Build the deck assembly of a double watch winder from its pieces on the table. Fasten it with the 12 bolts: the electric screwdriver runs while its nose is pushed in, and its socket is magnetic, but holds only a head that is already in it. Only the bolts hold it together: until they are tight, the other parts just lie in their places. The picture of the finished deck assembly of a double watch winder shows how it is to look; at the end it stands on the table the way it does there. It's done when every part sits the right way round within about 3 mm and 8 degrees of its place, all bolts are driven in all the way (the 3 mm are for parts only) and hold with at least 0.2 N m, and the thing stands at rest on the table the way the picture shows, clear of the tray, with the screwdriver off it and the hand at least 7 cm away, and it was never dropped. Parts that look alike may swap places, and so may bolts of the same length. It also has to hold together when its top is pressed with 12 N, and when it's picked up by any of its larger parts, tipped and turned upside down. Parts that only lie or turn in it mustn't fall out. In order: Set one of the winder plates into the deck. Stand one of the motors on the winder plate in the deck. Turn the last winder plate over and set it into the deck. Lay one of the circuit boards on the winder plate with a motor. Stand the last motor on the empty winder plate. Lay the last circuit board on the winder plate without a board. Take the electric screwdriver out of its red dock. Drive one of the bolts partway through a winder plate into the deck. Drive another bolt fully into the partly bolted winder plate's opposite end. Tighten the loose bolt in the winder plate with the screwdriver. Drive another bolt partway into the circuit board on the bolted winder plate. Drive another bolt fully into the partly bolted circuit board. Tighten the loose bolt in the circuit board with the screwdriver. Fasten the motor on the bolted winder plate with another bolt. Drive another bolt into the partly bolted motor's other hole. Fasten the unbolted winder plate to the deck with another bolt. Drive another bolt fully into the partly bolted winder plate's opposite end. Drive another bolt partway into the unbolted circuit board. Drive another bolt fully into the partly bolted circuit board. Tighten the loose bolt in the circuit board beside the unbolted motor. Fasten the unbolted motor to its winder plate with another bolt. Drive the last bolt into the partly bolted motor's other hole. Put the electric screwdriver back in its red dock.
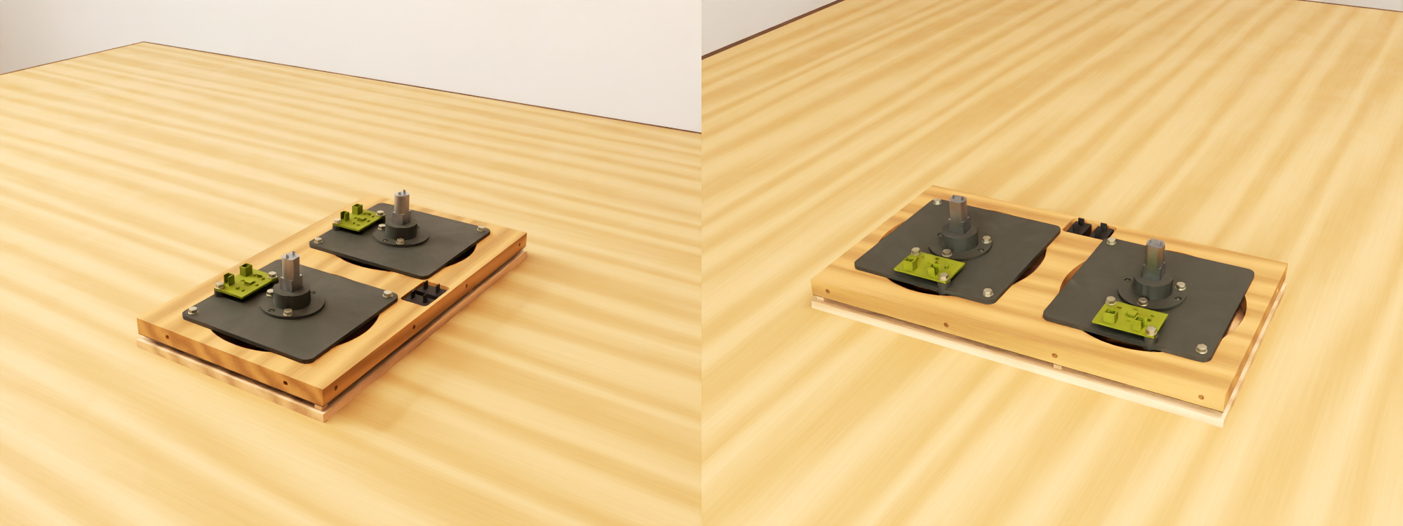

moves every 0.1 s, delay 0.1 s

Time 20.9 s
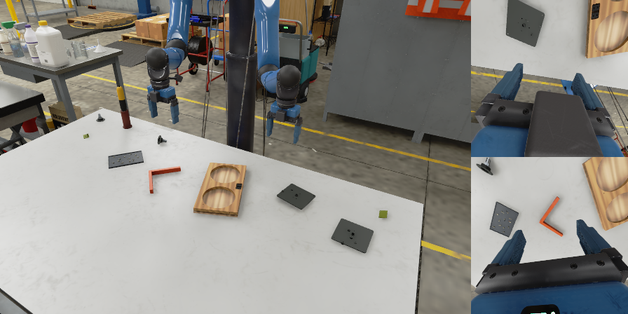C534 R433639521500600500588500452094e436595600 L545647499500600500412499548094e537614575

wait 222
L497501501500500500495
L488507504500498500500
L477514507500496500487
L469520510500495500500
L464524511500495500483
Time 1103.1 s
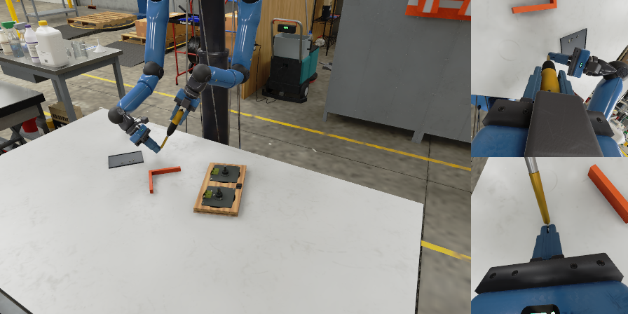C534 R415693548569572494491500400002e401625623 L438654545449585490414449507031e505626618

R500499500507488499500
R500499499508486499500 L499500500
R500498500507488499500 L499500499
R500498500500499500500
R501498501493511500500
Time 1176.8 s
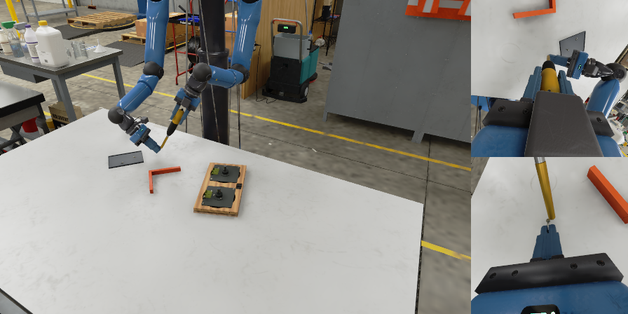C534 R415693548569572494491500400002e401625623 L439652543449585490414449507031e505626617

R500499500 L499501502
L498501500
L499500500
L500501502
hold
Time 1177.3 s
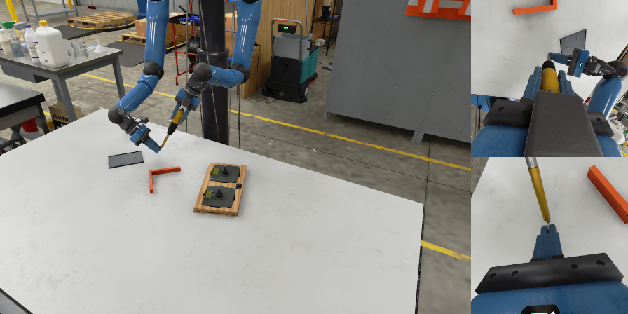C534 R415693548569572494491500400002e401625623 L439653545449585490414449507031e505626618

L501501501
L501501499501501500500
L500501498
R500498500 L498500498
L497499500
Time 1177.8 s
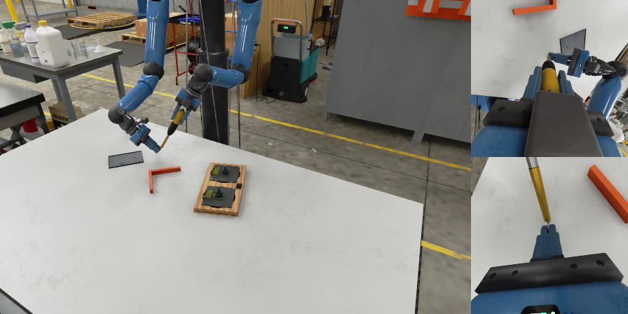C534 R415693548569572494491500400002e401625623 L439653544448585490415448508031e506626618

L497499502
L499500504
hold
L501502501
R501499500501497499500
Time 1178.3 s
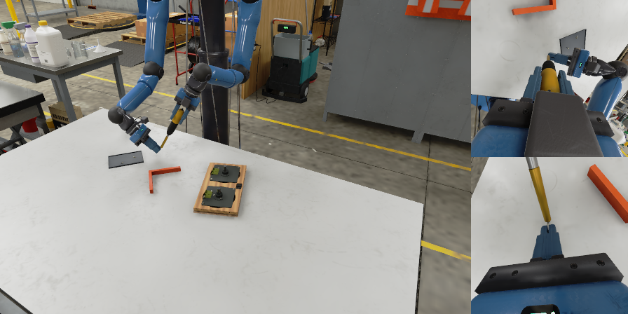C534 R415693548569572494491500400002e401625623 L438653545449585489414449508031e505626618

R501499499504491499500 L499501500
R500498499507486499500
R500498499509485498500
hold
R500498500498504500500
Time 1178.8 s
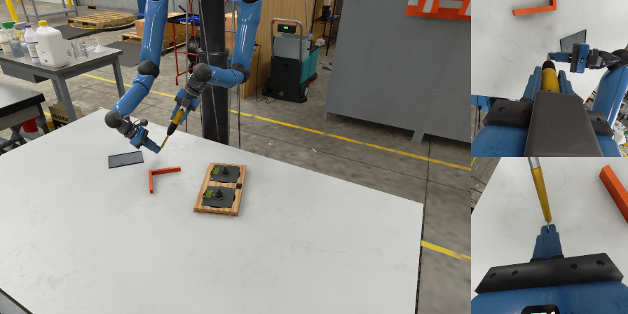C534 R415693548569571513508510401000e398619610 L438653544449585489414450508031e505626618

R500500503492513501500
R500499502500500500500 L500498502
hold
hold
hold
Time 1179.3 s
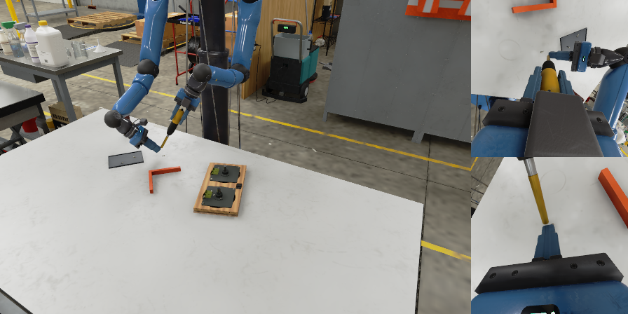C534 R415692548569571511507508401000e398620611 L438653545449585490414449508031e505626618

R500499499
hold
hold
L501498501
hold
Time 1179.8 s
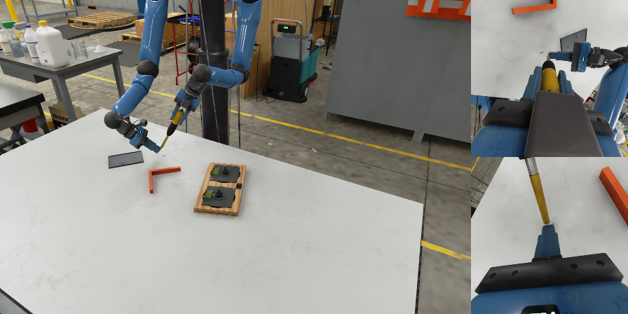C534 R415692548569571511507509401000e398620611 L438654545449585490414449508031e505626618

hold
hold
hold
hold
hold
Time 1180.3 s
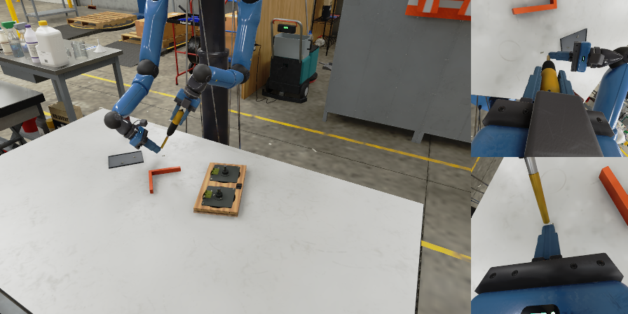C534 R415692548569571511507509401000e398620611 L438654545449585490414449508031e505626618

hold
hold
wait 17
R500499500500500500514
R500499500500500500509
hold
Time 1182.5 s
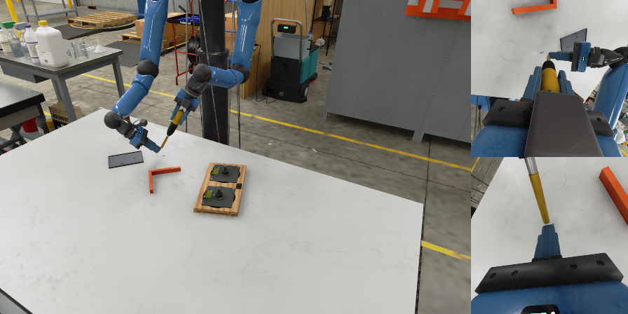C534 R415692548569571511507509401000e398620611 L438654545449585490414449508031e505626618

R500500501
hold
R499501501
R499502500
R498504500
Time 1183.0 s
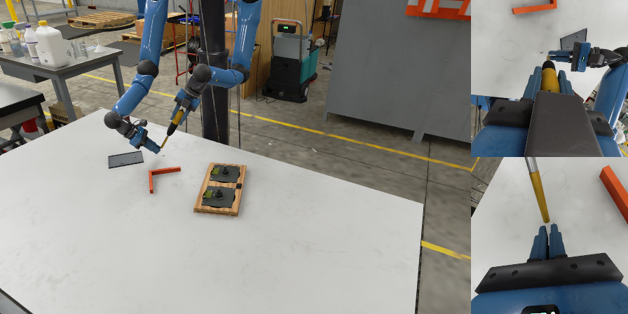C534 R415693548569571511507509401008e398620611 L438654545449585490414449508031e505626618

R497505501
R496505501
R497505501
hold
hold
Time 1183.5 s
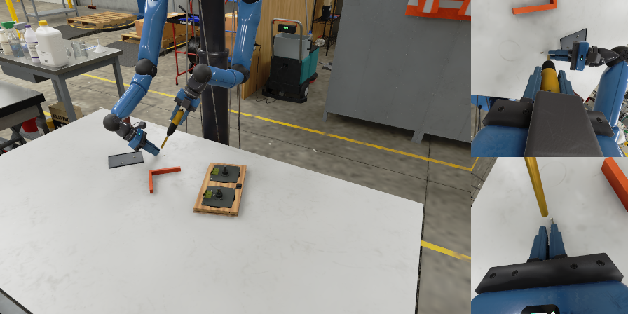C534 R413696548569571511507509401008e396619609 L438654545449585490414449508031e505626618

hold
hold
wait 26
R500498500498497501500 L503498503
R500493500492488504500 L510495509
R501487500487480507500 L517493514
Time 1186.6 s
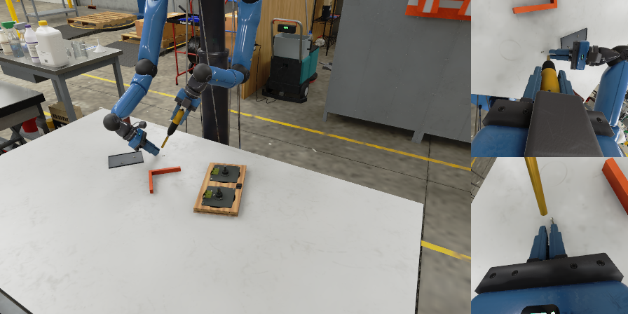C534 R413695548568572512511506401008e397619610 L439653546449585490414449508031e506627618

R503484500484474510500 L521492517
R503482499482470511500 L520492517
R501481499483469511500 L515494513
R500480498483468511500 L509496508
R500480497484468512500
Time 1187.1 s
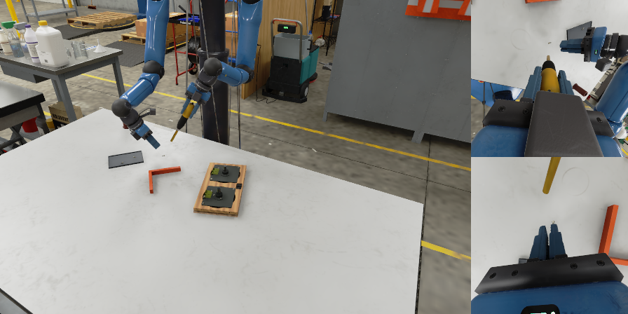C534 R414685547544588517561484422008e403622615 L449650554448585490414449508031e511629626

R501479497486469512500 L500499501
R501479497487469512500
R501479496487469512500
R501479497488470513500
R501481497490473512500
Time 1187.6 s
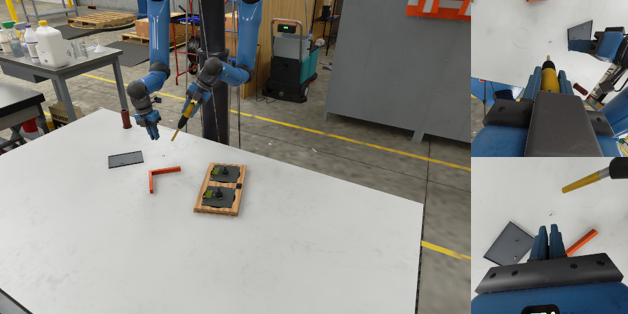C534 R414674545513599508596489476008e409625620 L449650554449585490414449508031e511629627

R501485497493480509500
R501490497496488505500
R500495498498495502500
hold
hold
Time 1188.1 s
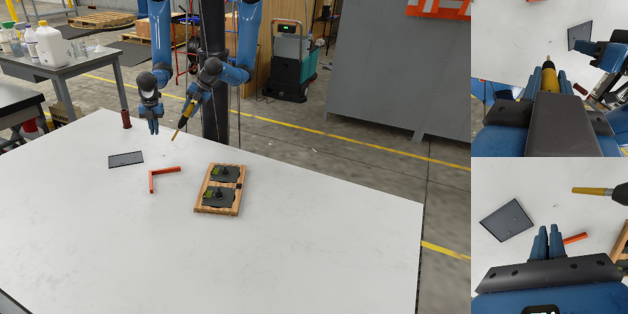C534 R414668544500600500600500503008e412626622 L449650554449585490414449508031e511629627

hold
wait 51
R493500498500501500500
R480499492500504500500
R468498486500508500500
R460499482500510500500
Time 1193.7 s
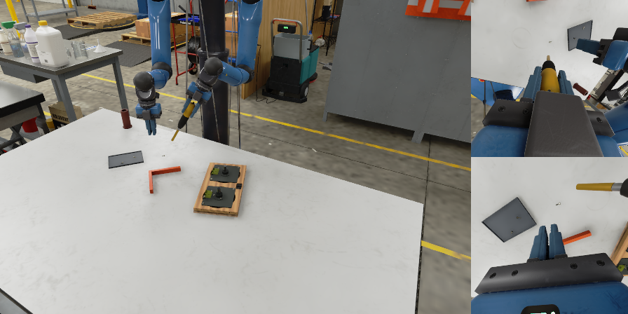C534 R410668542500600500600500500008e411625621 L449650554449585490414449508031e511629627

R456500480500510500500
R456500481500510501500
R463500485500509501500
R474499490500506500500
R485499494499504500500
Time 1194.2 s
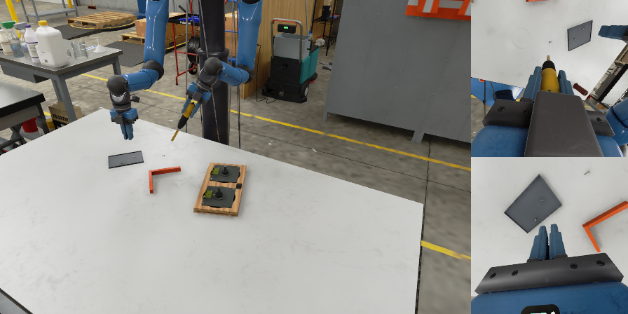C534 R388668532500600500598500482008e403620610 L449650554449585490414449508031e511629627

R494499497
hold
hold
hold
hold
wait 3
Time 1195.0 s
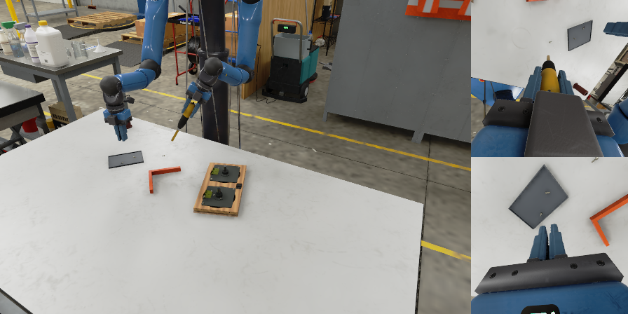C534 R384668530500600500598499478008e401619608 L449650554449585490414449508031e511629627

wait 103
R501499501 L500499502
R505497504500505501500 L502499513
R511497507500512501500 L503499526
R520507511500520502500 L504498535
R528520514500528503500 L504498539
R532527515499532503500 L503499533
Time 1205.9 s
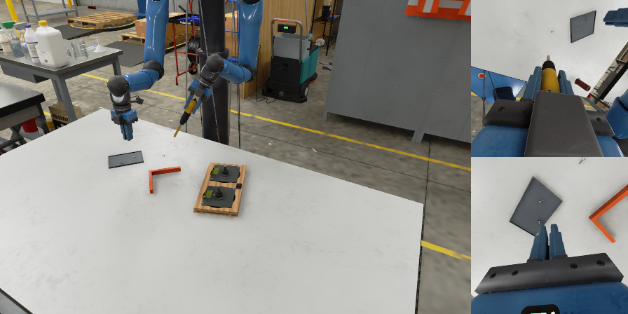C534 R392671535497600500587503450008e406622613 L450650568449585490414449508031e517631638

R532527515498533503500 L502499521
R531527516497533502500 L501499510
R531528516497532502500 L500499503
R530527515497531502500
R527524514496528502500
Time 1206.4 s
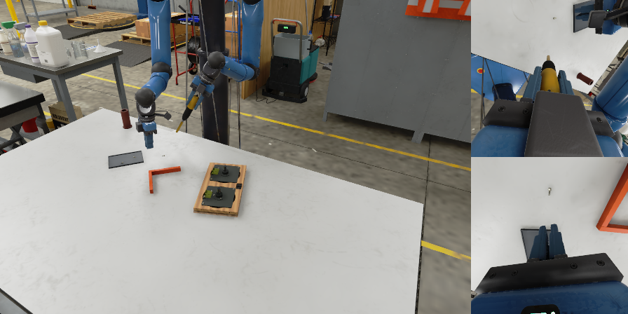C534 R408685542492600499547503412008e411626622 L451649574449585490414449508031e519631643

R519520511497520501500
R511515506498511500500
R505509502
R501503500500501500500
hold
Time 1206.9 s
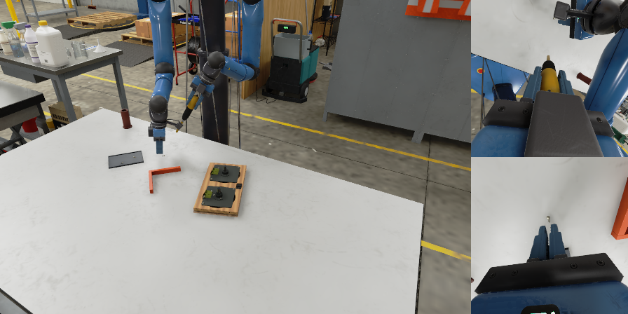C534 R416694546490599497523500403008e414627627 L451649574449585490414449508031e519631643

R500499500
hold
hold
hold
hold
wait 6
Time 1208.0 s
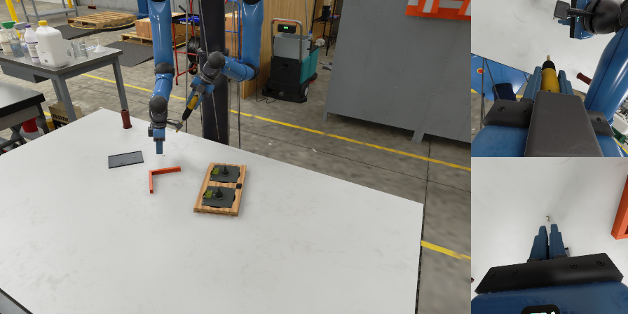C534 R415694546490599498523500403008e414627627 L451649574449585490414449508031e519631643

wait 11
R500503500
R500506500
R500507500
R500506500
R500505500
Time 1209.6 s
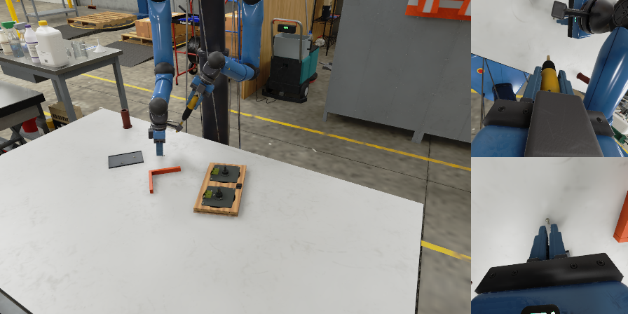C534 R415696546490599498523500403008e414627626 L451649574449585490414449508031e519631643

R500504500
R499504501
R499503501
R500502500
hold
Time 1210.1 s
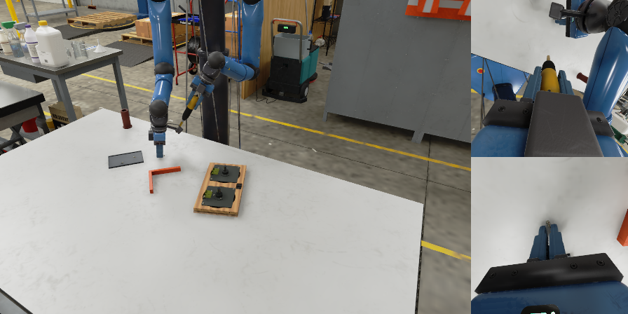C534 R415699546490599498523500403008e414627626 L451649574449585490414449508031e519631643

R500500500
R500500500500500500492
hold
hold
hold
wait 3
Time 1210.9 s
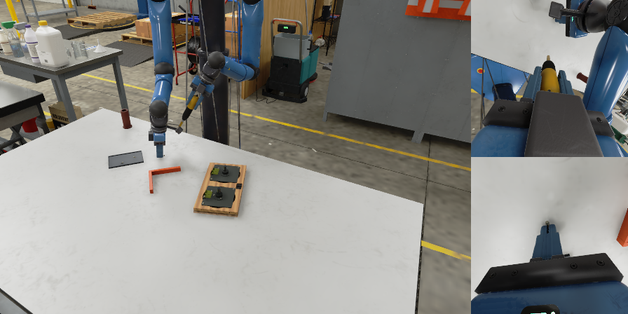C534 R415699546490599498523500403002e414627626 L451649574449585490414449508031e519631643

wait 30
R500498501
R500489501501501498500
R501483500501502495500 L499498497
R501488502504503488500 L497495486
R499497504506505482500 L495492473
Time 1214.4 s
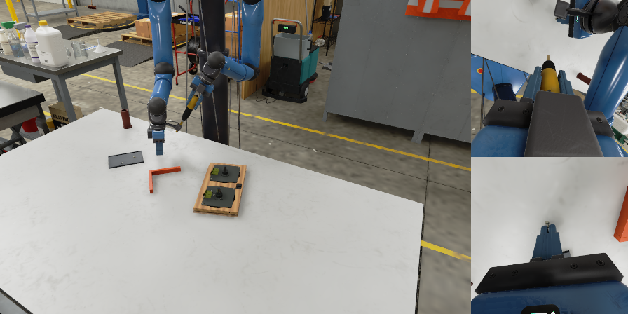C534 R416694546496600499521500402002e413627626 L450649573449585490414449508031e517631640

R499500502505507479500 L492491462
R499500502504507479500 L490490457
R500498502503507479500 L490490455
R500498503502508479500 L491492457
R500497502501508479500 L490498466
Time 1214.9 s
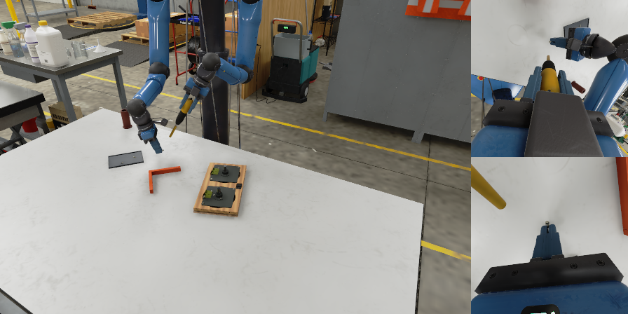C534 R415694548535593505509503400002e406626623 L446645550449585491414449508031e507627620

R500497502499508480500 L488505478
R499497501498509482500 L489509490
R499498500498508483500 L492510498
R499498500498506487500 L495508502
R499498500498504492500 L497506502
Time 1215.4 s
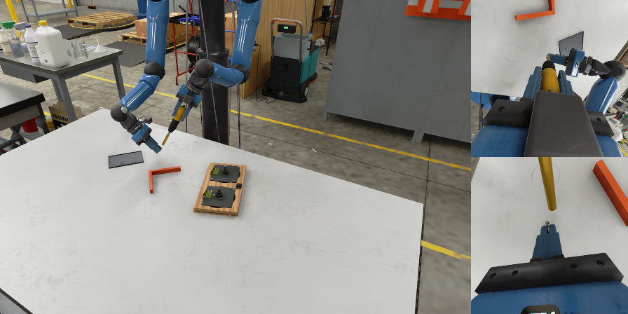C534 R415693548564577497495501400002e402625623 L441648542449585490414449508031e505625615

L498504501
L498503501
L498502501
L498502501
L498502501
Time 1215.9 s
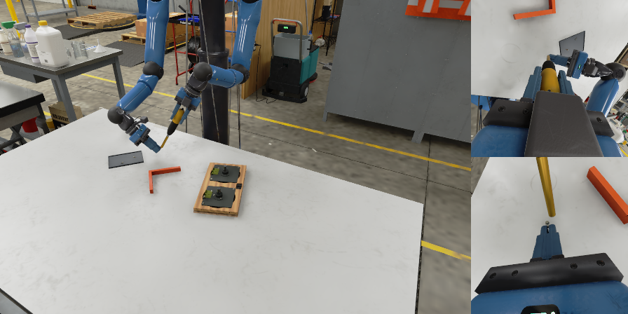C534 R415692548569572494491499400002e401625623 L439651542449585490414449508031e505626616

hold
hold
L500499501
hold
L500499500
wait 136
L500499503
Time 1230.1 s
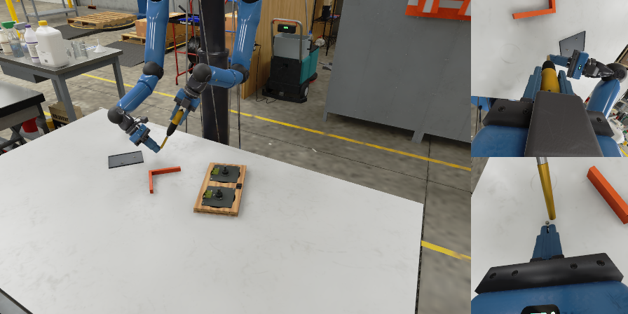C534 R415692548569572494491499400002e401625623 L438652542449585490414449508031e504626616

L501498508
L500499509
L499500505
R500499500 L499501502
R500499500 L499501500
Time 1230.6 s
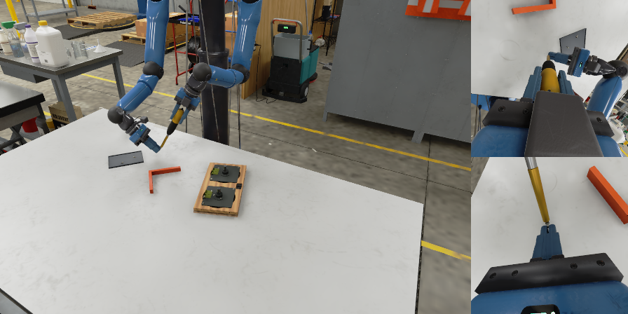C534 R415692548569572494491499400002e401625623 L438653545449585490414449508031e505626618

L499501501
L499500502
L500500502
L501501501
L501501499
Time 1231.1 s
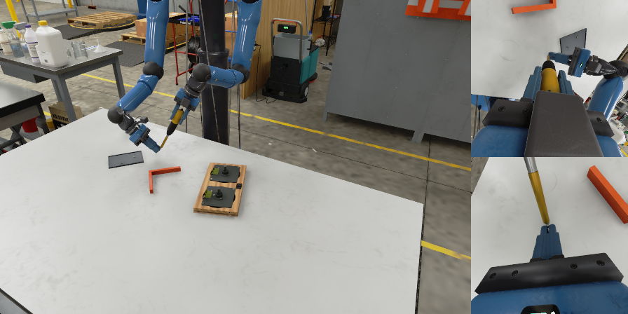C534 R415692548569572494491499400002e401625623 L438653545449585490414449508031e505626618

L500501497
R500498500500500499500 L498499497
L497498500
L497498502
L498500504
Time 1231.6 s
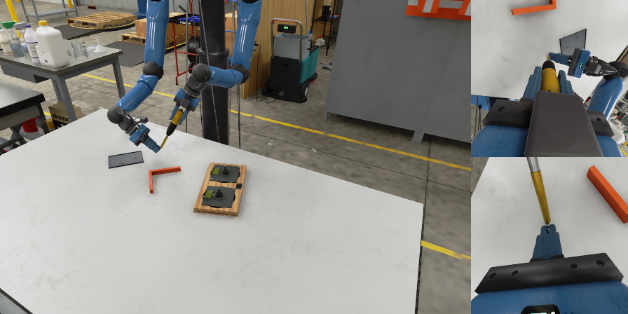C534 R414692548569572494491500400002e401625623 L437653545449585490414450508031e505626617

L500501503
R501499500
R501499500502497500500
R501499500505491499500 L500500500501500500500
R501499500508486499500 L499500500
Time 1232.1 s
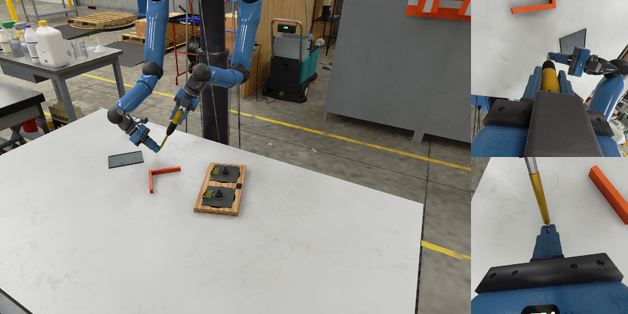C534 R415692548570572501498503400002e399624619 L438654545449585490414449508031e505626618

R500500500509485499500
R500499500505493499500
R500498501497506500500
R501498502491514501500
R501498502490516501500
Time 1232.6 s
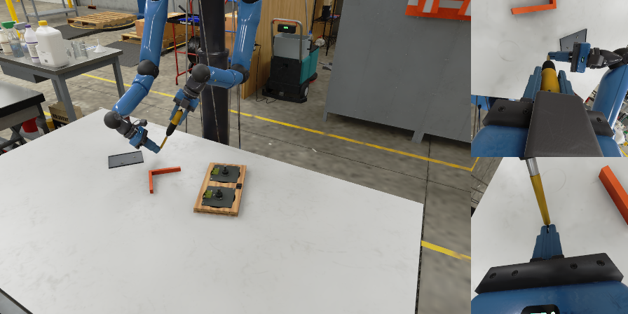C534 R415692548569572507503507400002e398620612 L437654545449586491414450507031e505626618

R501499501490516500500
R500500500490516500500
R500500499491517501500
R500500500491517501500
R501499501490516500500
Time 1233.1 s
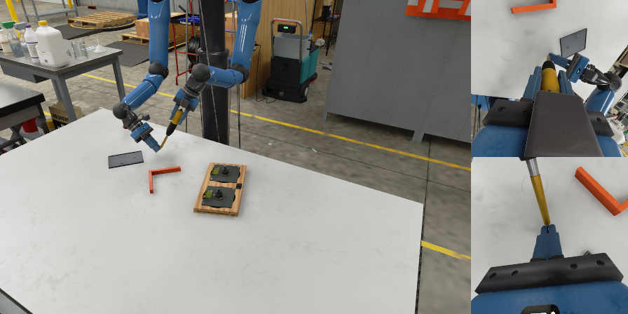C534 R415692548565571473472489405002e404629634 L437654545449586491414450507031e505626618

R501499501490516500500
R500499500490516501500
R500499500490516501500 L500500501
R500500500490516501500
R501500500490516501500
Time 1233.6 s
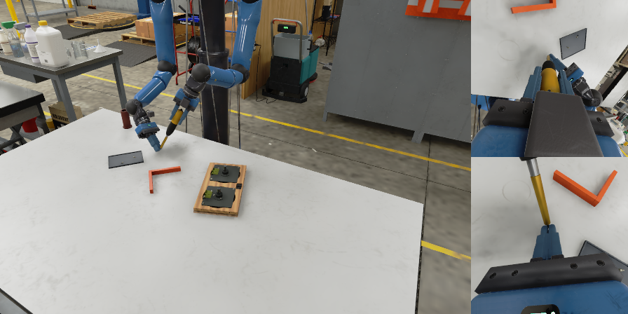C534 R415692548550564442445471421001e412631652 L437654545449586490414450507031e505626618

R501500500490516500500
R500499500490516500500
R500499500491516501500
R500498500491516501500
R500498500492512501500
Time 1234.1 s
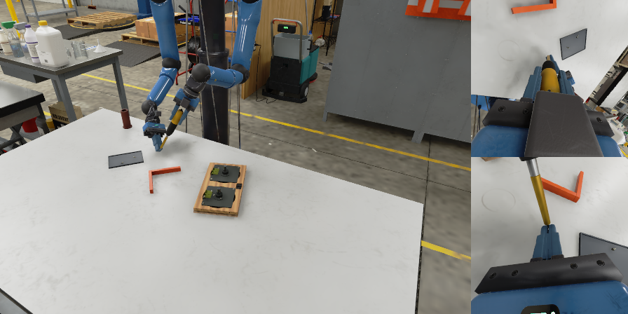C534 R415692548528552419425459448001e415630666 L437654545449586490414450507031e505626618

R500499500496506500500
hold
hold
hold
hold
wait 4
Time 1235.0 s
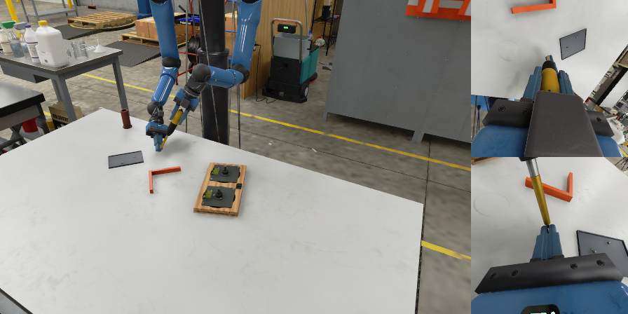C534 R415692548520548414421456457002e414629670 L437654545449585490414449507031e505626618

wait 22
R500499500500500500514
R500499500500500500507
hold
hold
hold
hold
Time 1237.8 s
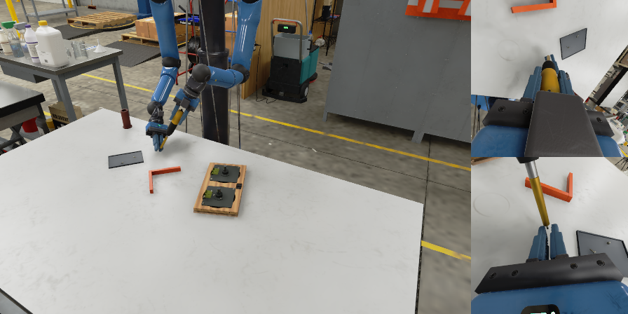C534 R415692548520548414421456457009e414629670 L437654545449585491414449507031e505626618

hold
R500502501
R499503501
R497504500
R496505501
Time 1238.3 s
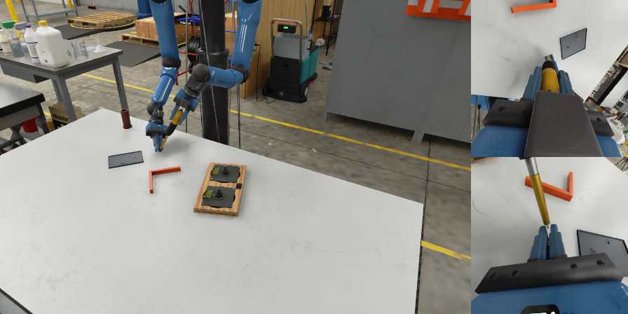C534 R414693548520548414421456457008e414629669 L437654545449585491414449507031e505626618

R497505501
R498504501
hold
hold
R500500500
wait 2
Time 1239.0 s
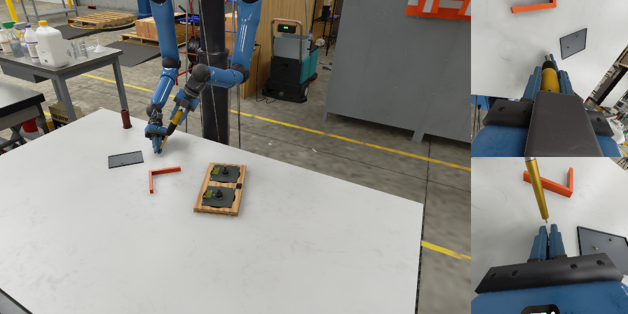C534 R413695548520548414421456457008e415629668 L437654545449585491414449507031e505626618

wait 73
R499497504 L503495500
R496491512 L509487498500500500500
R498484515 L517483492500499497500
R507478507501499499500 L525487480500496492500
R519479495503497498500 L530492469500495489500
